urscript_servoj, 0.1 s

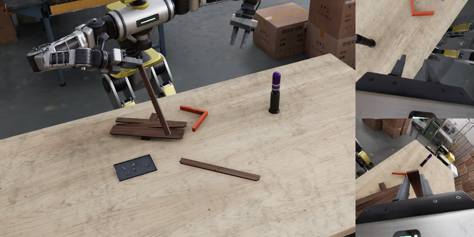R joints 86 78 -68 98 148 -75 72, 416 -247 344, 11 90 -43, 73 22 65, 27. L joints 87 78 -72 111 114 -87 -46, 387 281 229, 6 -42 -90, -99 -14 0, 45. Torso joints 350. Base. Camera 1706 -931 1139, -68 44 -59, 59 81 -7
servoj([1.5006, 1.3639, -1.1939, 1.7135, 2.5887, -1.3075, 1.2646]) # right
rq_move(191) # right
servoj([1.5124, 1.3540, -1.2529, 1.9400, 1.9812, -1.5158, -0.8057]) # left
rq_move(150) # left
set_torso([0.350])
set_base([0.000, 0.000, 0.0000])

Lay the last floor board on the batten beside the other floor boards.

servoj([1.3877, 1.3790, -1.1798, 1.8313, 2.7810, -1.1577, 1.1176]) # right
rq_move(221) # right
servoj([1.5092, 1.3538, -1.2518, 1.9454, 1.9764, -1.5050, -0.8143]) # left
set_base([0.000, 0.000, 0.0002])
